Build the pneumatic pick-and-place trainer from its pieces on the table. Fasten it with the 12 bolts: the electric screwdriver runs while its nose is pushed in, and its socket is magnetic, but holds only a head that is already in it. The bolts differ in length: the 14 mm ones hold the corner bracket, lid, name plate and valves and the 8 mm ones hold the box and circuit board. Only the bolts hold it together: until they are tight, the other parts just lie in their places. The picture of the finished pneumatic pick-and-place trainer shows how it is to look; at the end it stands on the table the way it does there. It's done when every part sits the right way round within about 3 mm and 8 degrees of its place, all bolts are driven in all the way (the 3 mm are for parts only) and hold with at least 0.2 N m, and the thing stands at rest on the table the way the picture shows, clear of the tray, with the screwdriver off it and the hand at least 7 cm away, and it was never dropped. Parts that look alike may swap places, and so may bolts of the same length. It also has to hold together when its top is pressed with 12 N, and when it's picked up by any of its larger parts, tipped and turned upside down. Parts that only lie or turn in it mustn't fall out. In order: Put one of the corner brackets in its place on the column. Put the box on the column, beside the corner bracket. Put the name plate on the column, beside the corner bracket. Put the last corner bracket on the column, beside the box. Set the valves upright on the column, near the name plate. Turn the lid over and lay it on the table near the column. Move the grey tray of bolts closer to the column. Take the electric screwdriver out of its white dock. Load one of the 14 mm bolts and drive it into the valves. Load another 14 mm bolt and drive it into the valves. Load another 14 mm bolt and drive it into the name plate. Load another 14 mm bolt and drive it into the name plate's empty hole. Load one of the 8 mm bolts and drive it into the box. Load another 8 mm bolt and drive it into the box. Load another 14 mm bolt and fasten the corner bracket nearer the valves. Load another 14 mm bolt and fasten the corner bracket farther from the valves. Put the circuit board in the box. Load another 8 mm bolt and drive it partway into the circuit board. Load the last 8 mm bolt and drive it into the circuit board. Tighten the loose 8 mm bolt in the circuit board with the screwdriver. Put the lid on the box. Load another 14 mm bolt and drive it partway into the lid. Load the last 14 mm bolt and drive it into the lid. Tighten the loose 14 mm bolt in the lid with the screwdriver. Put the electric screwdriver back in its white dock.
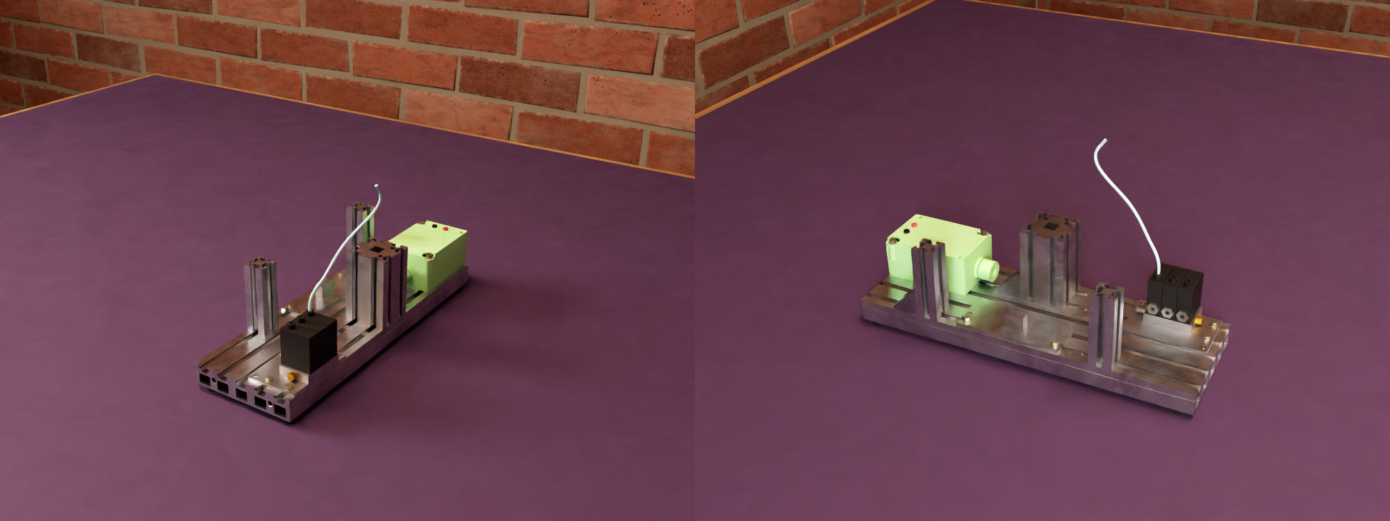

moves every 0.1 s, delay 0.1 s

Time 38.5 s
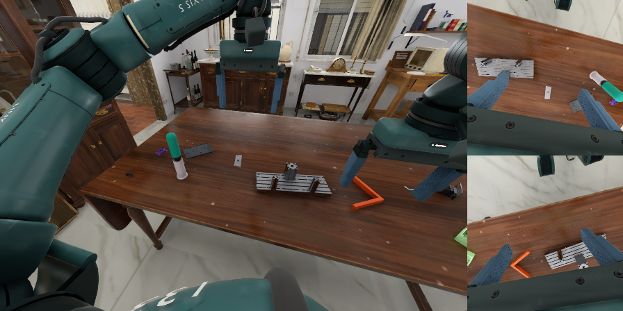C539 R569558295501600500403501525110e624536256 L509535337499600500403499525110e443510316 E515538

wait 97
E489505
E467516
E445526
E439528
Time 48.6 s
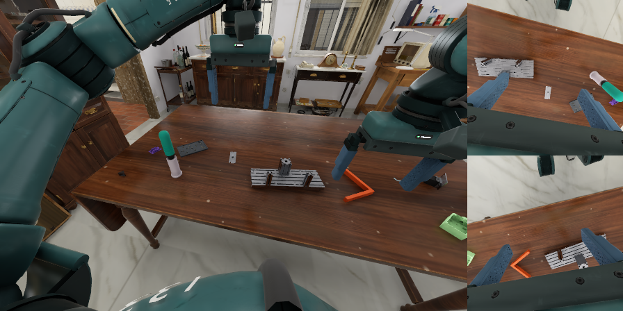C541 R561557302501600500401501515110e620535268 L497533337499600500401499515110e434509310 E509541

E455521
hold
hold
hold
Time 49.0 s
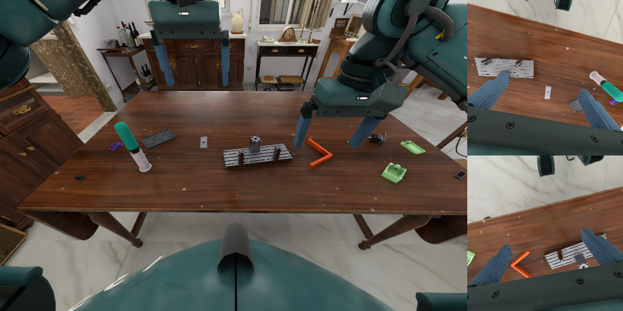C546 R549555311501600500400501500110e612533287 L480532336499600500400499500110e422507300 E500545

hold
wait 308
R500495500 L500495500
R500488500e500488500 L500488500e500488500
R500481500e501480500 L500481500e499480500
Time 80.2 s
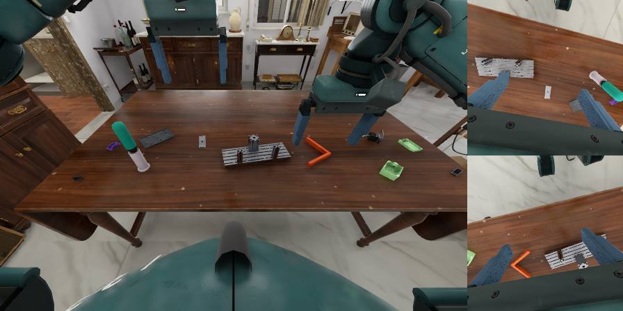C546 R549554311501600500400501500110e612533287 L480530336499600500400499499110e422507299 E500545

R500480500e501478499 L500480500e498478501
R500485500 L500485500
R500493500
hold
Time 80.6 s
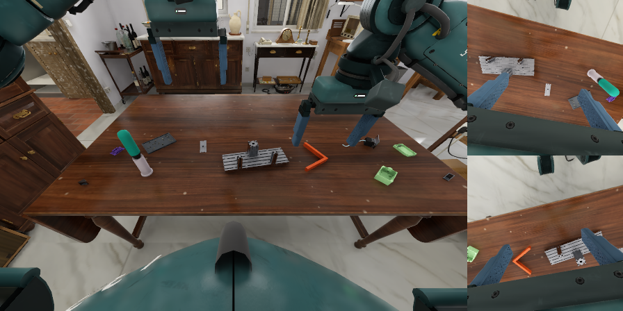C546 R549554311501600500400501500110e612533288 L480531337499600500400499499110e421507300 E500545

hold
hold
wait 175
R501500501500502500500e502497498 L499499500500498500497
R502501502500505501500 L498498500500495500500
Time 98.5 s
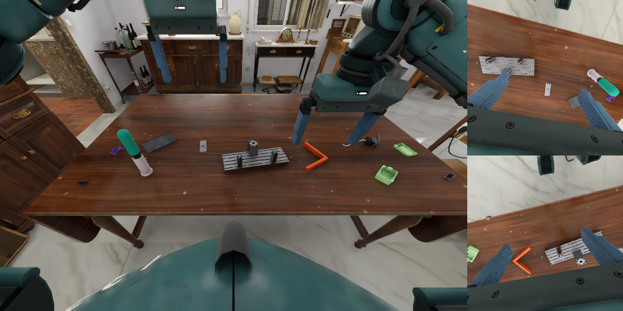C546 R549554312501600500400501501110e612532287 L480531336499600500400499498110e422507299 E500545

R504503504499510502493e508493491 L494497500500490500490e495490493
R507505506498516504500e512489486 L488497500500483500500e490483487
R509505508498522505487e514486482 L480498501500477500491e484480483
R511506510498526506500e514490482 L472503501500472500500e478480479
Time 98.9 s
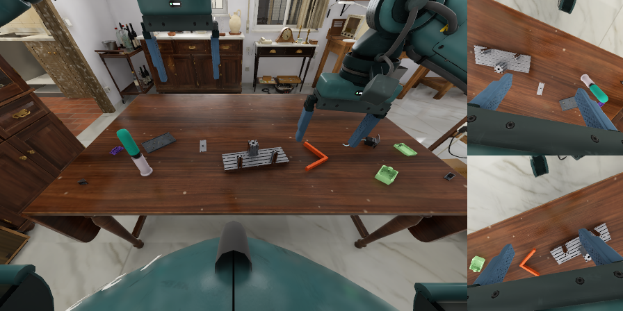C546 R551555314496600498403496522096e616528282 L475529337499600499403499476092e418501295 E500545

R511507512498528506494 L465509502500472500491e473486479
R511506512497528506500 L459514502500473500500
R512506512497529507493 L455518502500475500493
R512507512498528507500 L455521501500477500500
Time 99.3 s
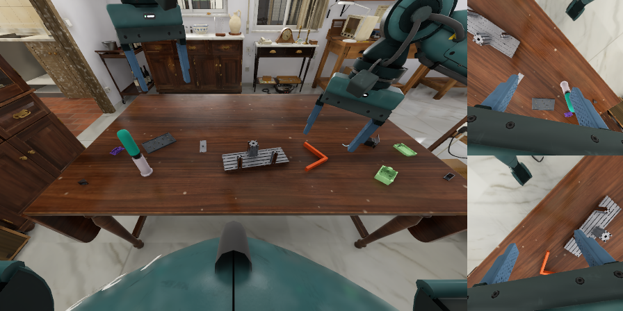C546 R556558319486599498420490559083e621529277 L458535337499600499420499441076e405500287 E500545

R513507512498529506493 L455523501500479500494
R512507511497528506500 L457524500500481500500e472512484
R512507512497528506494 L457526501500482500495
R512506512498528506500 L458525502500483500500
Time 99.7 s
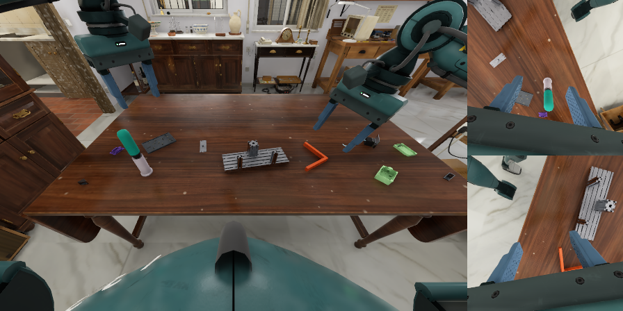C546 R561561324477597502452487587070e624532271 L440545338500600499440499420065e393505281 E500545

R513506513498529506494 L457527502500483501495
R512506512498528506500 L457527501500483501500
R513507512498528506497e506501488 L457527501500484500495
R513506513497529506500 L458527502500484500500
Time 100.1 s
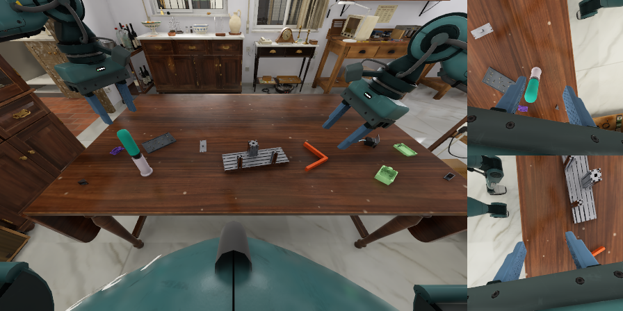C546 R567564329471595510493487599061e627533266 L422556338500600499462499408055e383513274 E500545

R513506514497529507500 L459527502500484500495
R513507513498528507500 L459528502500485500500e488512487
R513507513498528506500 L458529501500485500495
R513506513498529506500 L458528501500484501500
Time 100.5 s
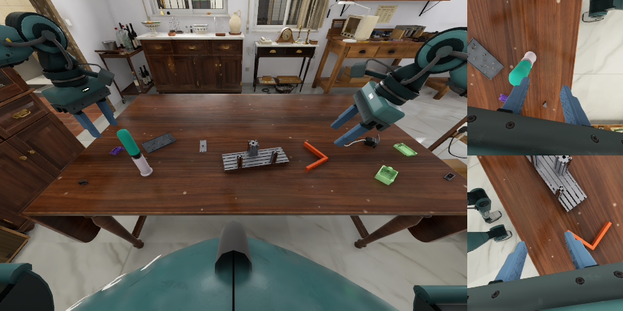C546 R572566334468593518530492595061e629534263 L406567339501600499480499402046e379517270 E500545

R513506513498527506500 L460529501500484501495
R513506512498524505500 L460531502500484500500
R510505509498519504500 L459531502500483500500
R506503506499513503500 L460531502500483501500
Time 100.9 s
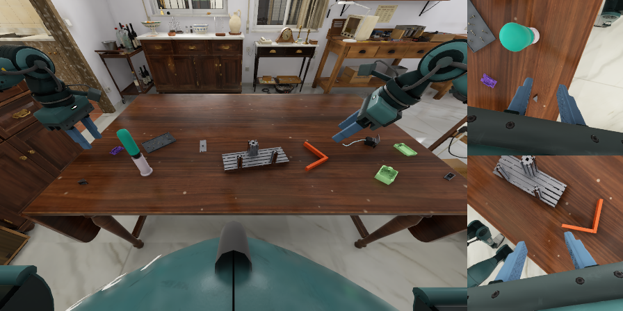C546 R577569340469591528565499576061e630535260 L387581339501600499507499400040e375524265 E500545

R504502503499507501500 L461531502500483501500
R502501501500503500500 L460532502500481500500e499508501
L460532502500480500503
L462533502501480501500
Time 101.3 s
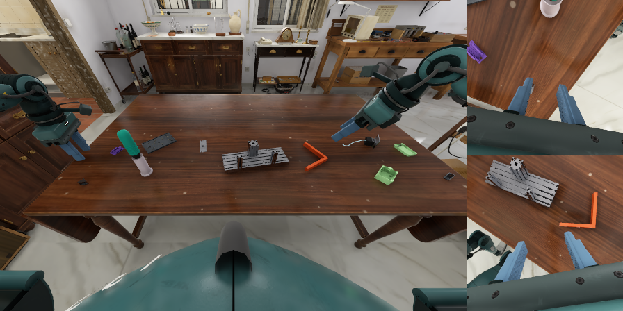C546 R578570340470591529570500571061e630536260 L372593340501600498531498405040e374529266 E500545

L464534502501478501497
L466535502500476500500
L472534502500476500500
L478533501500475501500
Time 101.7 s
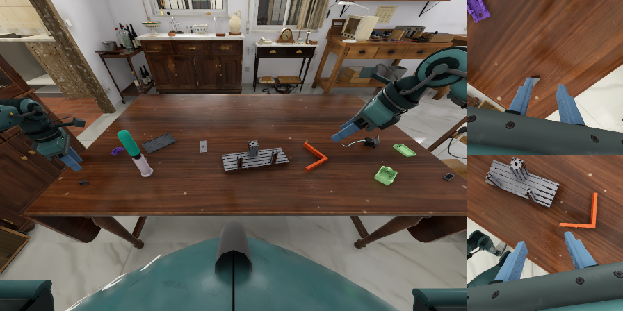C546 R578570340470591529570500571061e630536260 L356610341501600498563498423038e377536272 E500545

L484531501501478501500
L490528501501484500500
L495522500500491500500
L499515500500496501500
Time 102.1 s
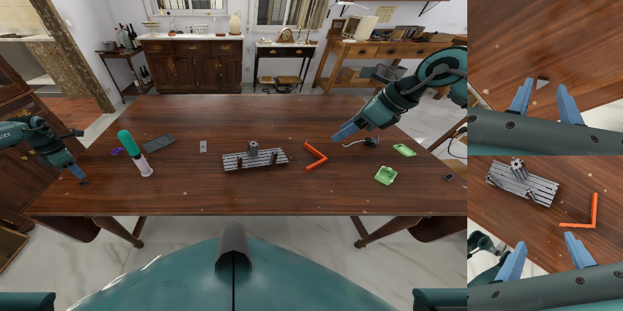C546 R578570340470591529570500571061e630536260 L351621341501600499580498440038e380542276 E500545

L500509500
L500504500500500500500
hold
hold
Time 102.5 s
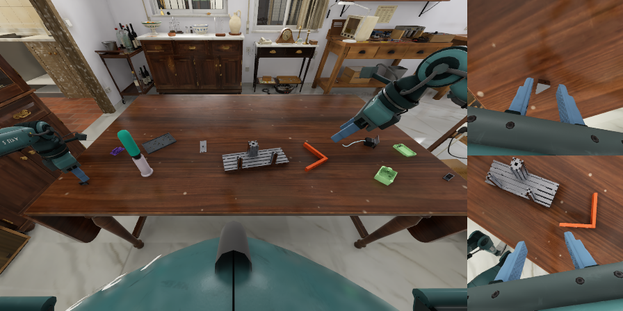C546 R578570340470591529570500571061e630536260 L351624341501600499581499441038e380544277 E500545

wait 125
L500499500
L500497500
L500492499
L500484499
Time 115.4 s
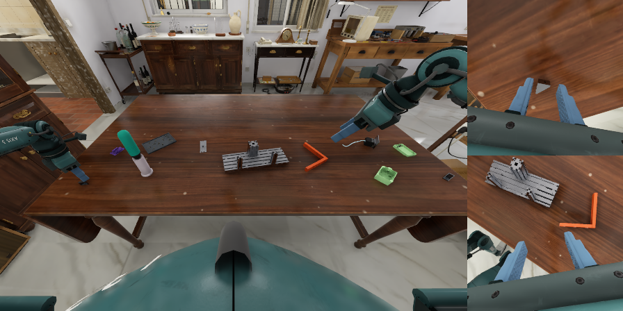C546 R578570340470591529570500571061e630536260 L351623341501600499581499441038e380543276 E500545

L501477500
L500474500
L500475500
L500481500
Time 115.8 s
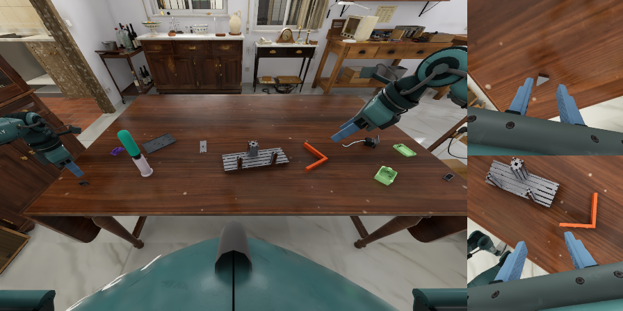C546 R578570340470591529570500571061e630536260 L351613341501600499581499441038e378538273 E500545

L501487500
hold
L500498500
hold
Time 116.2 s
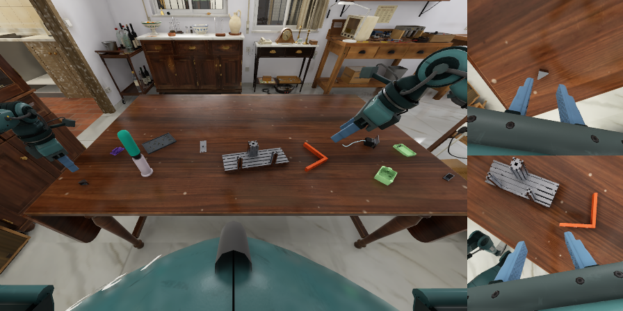C546 R578570340470591529570500571061e630536260 L352609341501600499581499441038e377537273 E500545

L500500500
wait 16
B503499500
B514495500
R500500501 B529490500
B542486500
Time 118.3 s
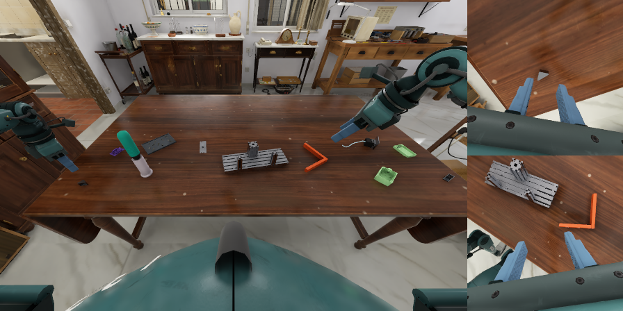C545 R578570341470591530570500571061e631536262 L352608341501600499581499441038e378537275 E500545

B550483500
B550483499
B543485499
B531489500
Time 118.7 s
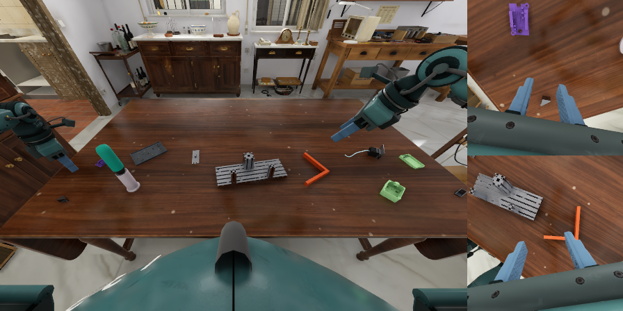C546 R578570340470591529570500571061e631536261 L351609340501600499581499441038e378536274 E500545

B515495500
hold
hold
hold
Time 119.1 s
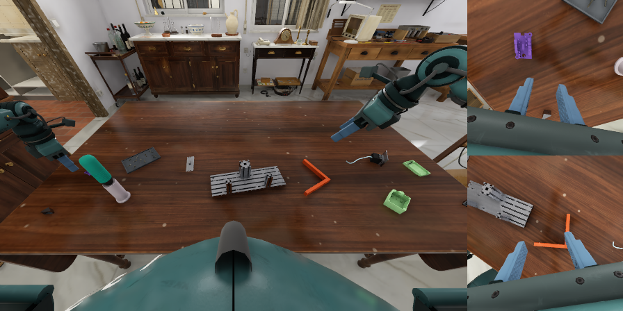C546 R578570340470591529570500571061e630536260 L351609341501600499581499441038e377537273 E500545

hold
hold
hold
hold
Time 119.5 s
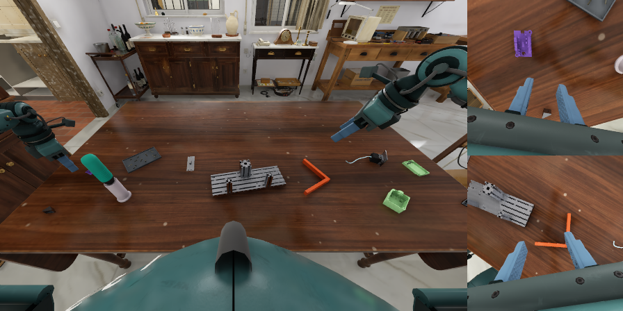C546 R578570340470591529570500571061e630536260 L351609341501600499581499441038e377537273 E500545

hold
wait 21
L499501497
L498502493
L495504485
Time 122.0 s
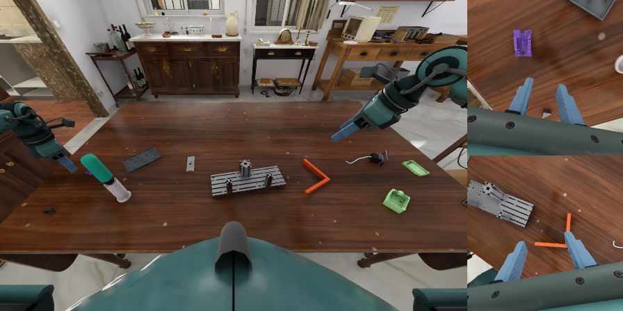C546 R578570340470591529570500571061e630536260 L351609339501600499581499441038e377537271 E500545

L491507475
L487511466
L485513458
L485515456
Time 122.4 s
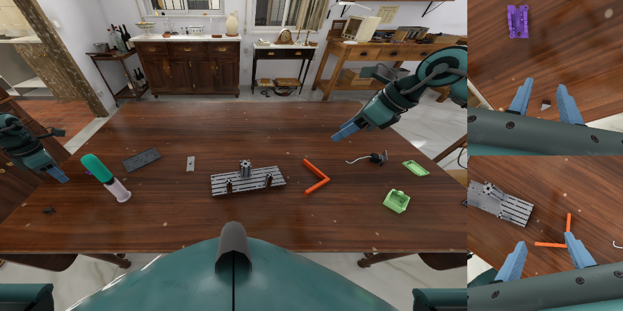C546 R578570340470591529570500571061e630536260 L346613326501600499581499441038e370537258 E500545

L487517461
L490519469500500499500
L493518479
L496514488
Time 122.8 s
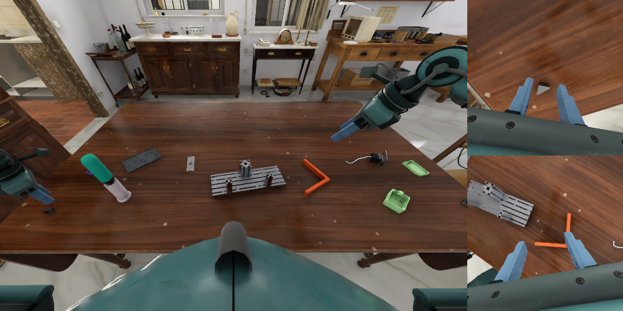C546 R578570340470591529570500571061e630536260 L342620313501600499581498441038e368539249 E500545

L498511495
L499507499
hold
hold
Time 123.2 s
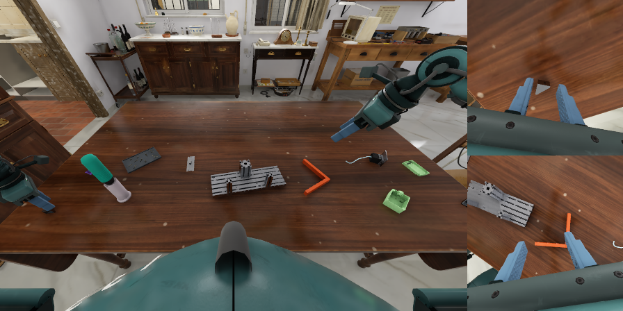C546 R578570340470591529570500571061e630536260 L341624311502600499581498441038e367540248 E500545

hold
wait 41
L500500500500500500497
L500503500501500500507
L500506500501500500497
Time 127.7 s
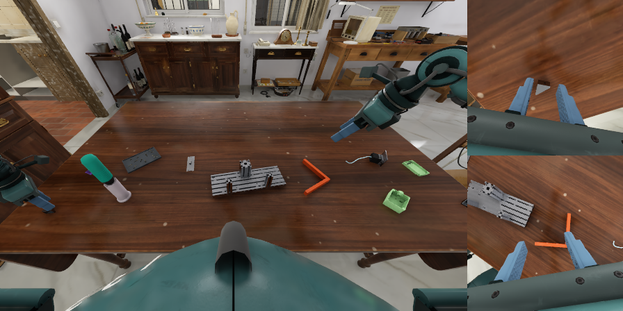C546 R578570340470591529570500571061e630536260 L341624311502600499581498441035e367540248 E500545

L500510500
L500513501
L500514500
L499512499500500501500
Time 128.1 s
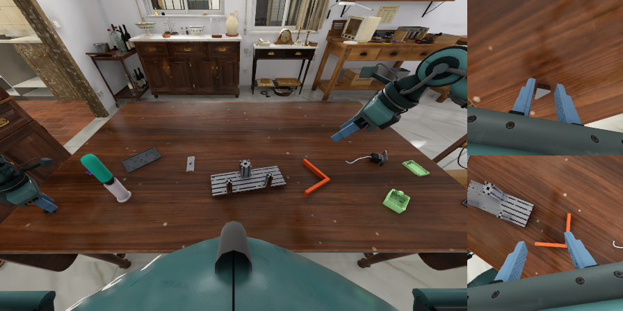C546 R578570340470591529570500571061e630536260 L341627312502600500581499441032e368540249 E500545

L500508499
L500504500
L500502500
L500501500
